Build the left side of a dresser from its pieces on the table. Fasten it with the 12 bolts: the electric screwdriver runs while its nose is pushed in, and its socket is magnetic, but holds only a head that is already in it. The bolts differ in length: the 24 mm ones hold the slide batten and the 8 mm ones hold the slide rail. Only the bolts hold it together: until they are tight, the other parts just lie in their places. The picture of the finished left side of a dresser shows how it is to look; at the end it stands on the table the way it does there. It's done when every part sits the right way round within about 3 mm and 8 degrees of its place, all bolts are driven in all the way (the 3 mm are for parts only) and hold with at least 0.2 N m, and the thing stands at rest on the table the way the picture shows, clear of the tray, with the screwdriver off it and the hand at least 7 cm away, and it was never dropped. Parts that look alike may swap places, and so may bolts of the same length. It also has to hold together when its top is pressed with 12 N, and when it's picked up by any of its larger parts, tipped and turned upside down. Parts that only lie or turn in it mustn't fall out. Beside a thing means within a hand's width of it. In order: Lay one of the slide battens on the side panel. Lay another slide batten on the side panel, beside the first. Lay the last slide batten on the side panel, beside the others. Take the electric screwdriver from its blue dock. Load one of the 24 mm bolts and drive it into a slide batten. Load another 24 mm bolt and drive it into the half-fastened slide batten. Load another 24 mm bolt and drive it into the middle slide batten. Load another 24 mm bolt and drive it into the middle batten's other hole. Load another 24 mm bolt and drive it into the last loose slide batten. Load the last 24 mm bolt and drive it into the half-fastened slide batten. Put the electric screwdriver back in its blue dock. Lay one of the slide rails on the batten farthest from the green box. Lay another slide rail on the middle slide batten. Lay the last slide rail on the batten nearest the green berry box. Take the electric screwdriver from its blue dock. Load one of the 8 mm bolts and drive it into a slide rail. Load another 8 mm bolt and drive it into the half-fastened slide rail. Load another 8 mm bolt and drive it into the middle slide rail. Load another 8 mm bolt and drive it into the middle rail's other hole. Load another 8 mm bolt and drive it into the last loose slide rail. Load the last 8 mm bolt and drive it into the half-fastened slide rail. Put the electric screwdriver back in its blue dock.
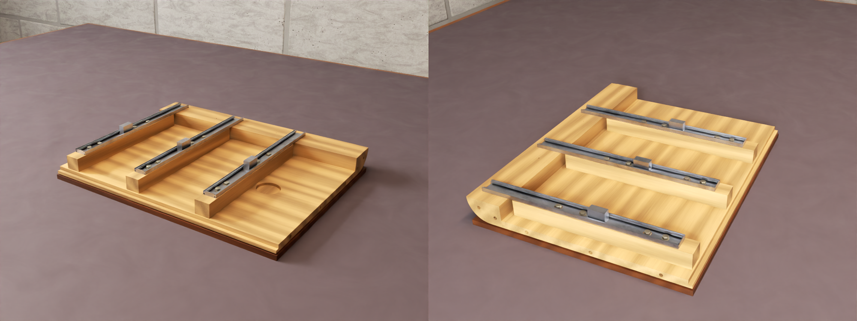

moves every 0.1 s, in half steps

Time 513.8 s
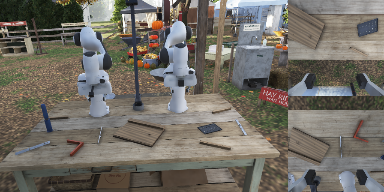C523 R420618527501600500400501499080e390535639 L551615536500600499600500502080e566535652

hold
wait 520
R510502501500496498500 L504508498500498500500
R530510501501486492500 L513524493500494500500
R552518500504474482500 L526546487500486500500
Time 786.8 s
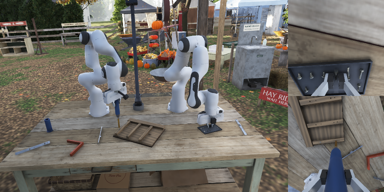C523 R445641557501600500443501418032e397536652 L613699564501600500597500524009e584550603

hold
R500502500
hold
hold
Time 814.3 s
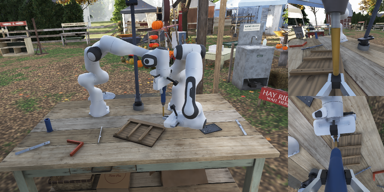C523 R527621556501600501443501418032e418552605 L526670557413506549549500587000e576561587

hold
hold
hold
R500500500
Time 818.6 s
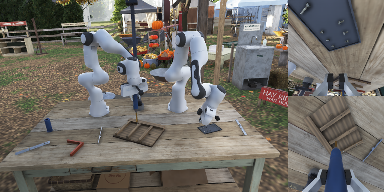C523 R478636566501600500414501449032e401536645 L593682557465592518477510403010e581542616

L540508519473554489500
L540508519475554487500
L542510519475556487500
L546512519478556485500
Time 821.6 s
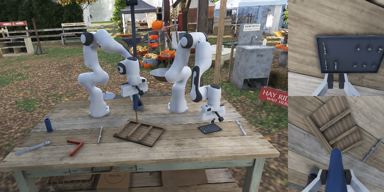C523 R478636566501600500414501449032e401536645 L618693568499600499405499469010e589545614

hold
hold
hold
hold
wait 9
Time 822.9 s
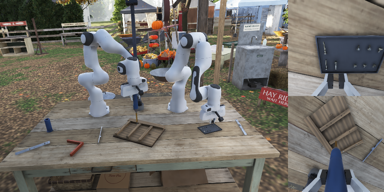C523 R478636566501600500414501449032e401536645 L618693568499600499405499469010e589545614

hold
hold
hold
hold
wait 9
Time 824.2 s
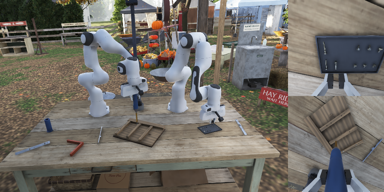C523 R478636566501600500414501449032e401536645 L618693568499600499405499469010e589545614

hold
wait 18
R500502500 L500504500
R498506502 L500514500500498498500
R498512502 L500522500
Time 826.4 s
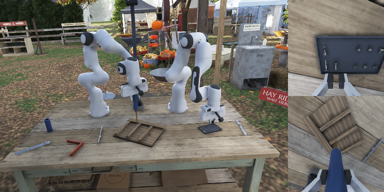C523 R477637566501600500414501449032e401536644 L618694568500600500405500468010e590546613

R500512500 L500524500500496500500e520516482
R500510500 L500520500
R500504500 L500514500
R500502500 L500510498
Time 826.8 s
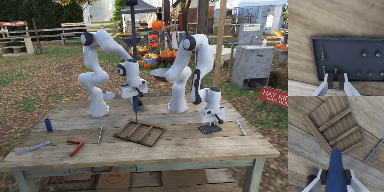C523 R477639567501600500414501449032e401536643 L618698568500600500406500467010e593549610

R500502500 L500506500
R500502500 L500504500
R500502500 L500504500
R500504500
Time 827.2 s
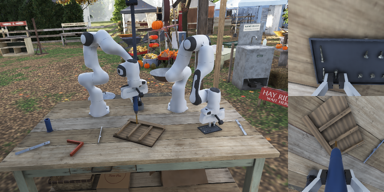C523 R477640567501600500414501449032e401536642 L618699568500600500406500467010e594549609

R498504500
R498504500
R500502500
R500502500
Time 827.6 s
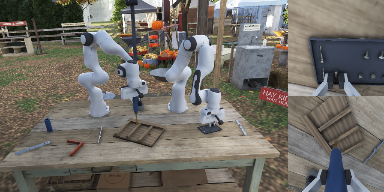C523 R477641567501600500414501449032e402536642 L618699568500600500406500467010e594550608

hold
hold
hold
hold
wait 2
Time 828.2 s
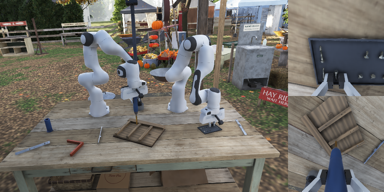C523 R477642567501600500414501449032e402536642 L618699568500600500406500467010e594550608

hold
hold
hold
hold
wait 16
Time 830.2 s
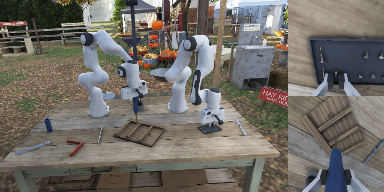C523 R477642567501600500414501449032e402536642 L618699568500600500406500467010e594550608

hold
hold
hold
hold
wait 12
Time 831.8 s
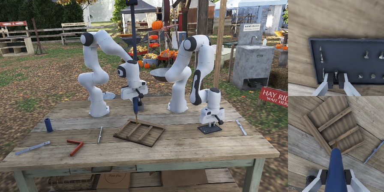C523 R477642567501600500414501449032e402536642 L618699568500600500406500467010e594550608

hold
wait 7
R500500500 L500500500500500500490
R500506500
R502510500
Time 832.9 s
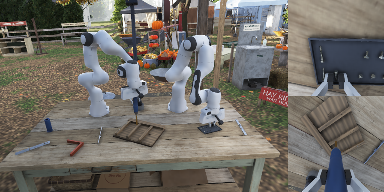C523 R477642567501600500414501449032e402536641 L618699568500600500406500467010e594550608

R502510500
R500506500
R500504500
R500504500 L500496500
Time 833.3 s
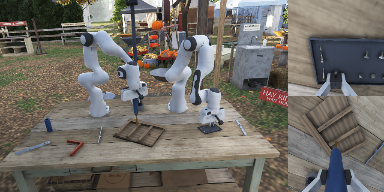C523 R477644567501600500414501449032e402537640 L618699568500600500406500467002e594550608

R500504500 L500482500500498500500
R500506500 L494468499502490502500
R500508500 L478458498507472509500
R500508502 L462458496512458515500
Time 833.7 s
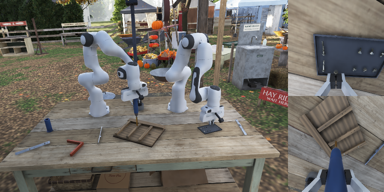C523 R478645566501600500414501449032e402537639 L617695568498600500408499461002e590545614

R500508500 L450464494514448518500
L444474496518444518500
R500506502 L442480495520444516500
L446484494522444515500
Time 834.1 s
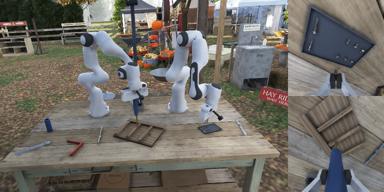C523 R478645566501600500414501449032e402537638 L606688567485598508430495428002e583542619

R500506504 L449488492525444513500
R498506502 L452490495527444513500
L452490495527446513500
R496506500 L454490495529446511500
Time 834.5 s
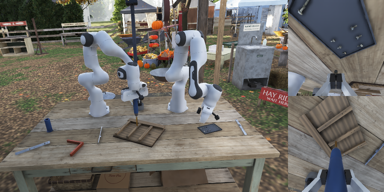C523 R477645567501600500414501449032e402537639 L594685565469594517471507405002e581541619

L456492495531448510500
R498506500 L458492495533448510500
R500506500 L458492495535450508500
L458490495538452506500
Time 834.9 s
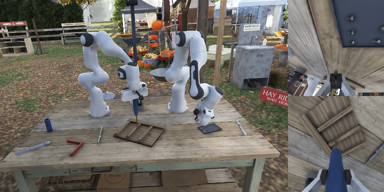C523 R477645566501600500414501449032e402537639 L585683564455586524508531405002e581542616

R500506500 L460490496540452504500
R502506500 L462492496542452505500
R500508502 L460492496542456505500
L460492496544458503500
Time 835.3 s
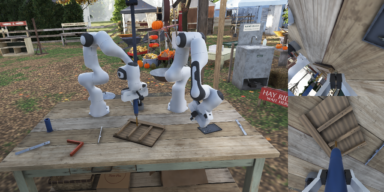C523 R478645566501600500414501449032e402537638 L577681563443576531537557427002e582544612

R498506502 L460492496546458501500
L460492494546460501500
L460490496548462499500
L460490496549464497500
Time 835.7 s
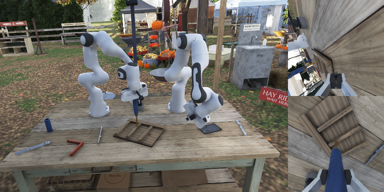C523 R477645566501600500414501449032e402537638 L569680562434566536553575460002e583547608

L460492496551466498500
L460492496553468498500
R500508500 L460492496553470498500
L460490496553472496500
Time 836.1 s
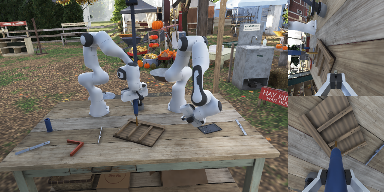C523 R477646567501600500414501449032e402537638 L561678562426552542559580505002e584550603

L458490495555474496500
L456490495557476496500
R498506502 L456490495559478495500
L455488493559480495500
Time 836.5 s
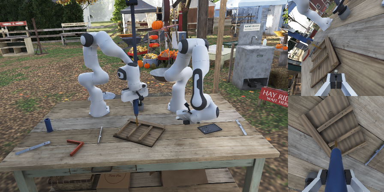C523 R477646566501600500414501449032e402537638 L551676561419537545557566548002e584554597

L451488492559484495500
L449490492559486495500
R500508500 L445488492559488493500
L443488491557490492500
